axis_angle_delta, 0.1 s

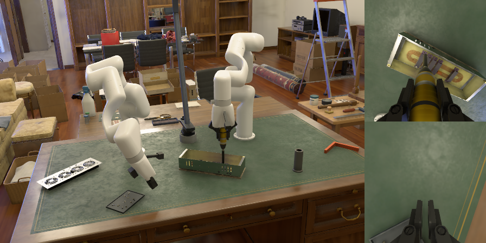R 535 -299 72, -10 38 -92, 95 32 3, 8. L 441 60 206, 0 1 -100, -12 -99 -1, 33. Camera 1867 -446 856, -91 20 -36, 24 97 -5

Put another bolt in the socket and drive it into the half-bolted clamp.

right position: 0.4 -5.5 0.0; rotation: -0.95 -0.30 0.05 16.8; gripper: 0.9
left position: 0.0 -0.1 -0.2; gripper: 0.0
